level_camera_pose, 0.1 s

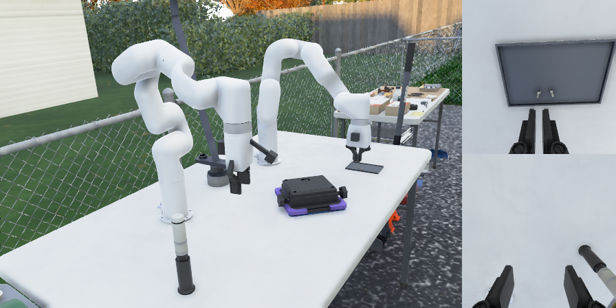R -3 423 993, -2 100 1, -38 0 -92, 60. L 532 612 1642, -5 100 -7, 80 0 -61, 8. Camera 677, -2 32 95, 100 7 0
R499606498498600501462500408060 L633653660495600493580500439008

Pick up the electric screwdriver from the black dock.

R489603489498600501455500411060 L633653660495600493580500439009
